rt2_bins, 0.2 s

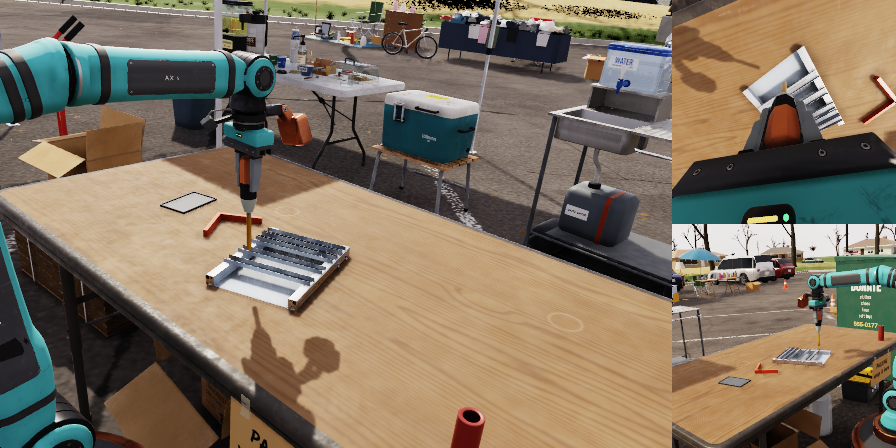R 539 23 255, 0 -1 -100, 4 100 -1, 34. Base. Camera -182 -840 659, 70 59 -40, 67 -74 8

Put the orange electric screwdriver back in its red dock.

0 121 92 131 128 128 128 200 128 128 128
